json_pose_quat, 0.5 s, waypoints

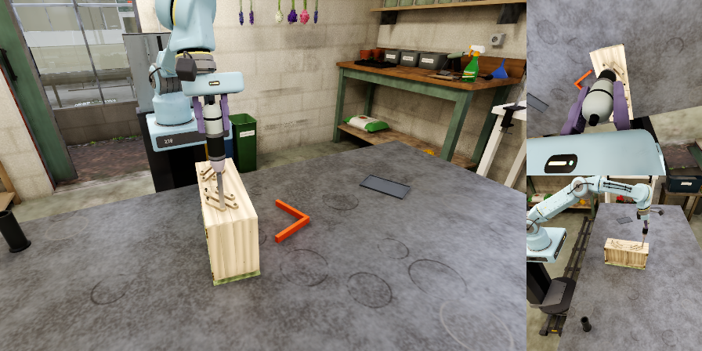R 783 -17 360, 27 -3 -96, -11 -99 0, 33. Base. Camera 1273 -111 521, -81 34 -48, 40 92 -2
{"arm": {"position": [0.783, -0.017, 0.360], "rotation": [0.007, 0.989, -0.056, 0.135], "gripper": 0.033}, "base": [0.000, 0.000, 0.000]}

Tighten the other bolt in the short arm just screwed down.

{"arm": {"position": [0.784, -0.017, 0.361], "rotation": [0.007, 0.990, -0.057, 0.132], "gripper": 0.020}}
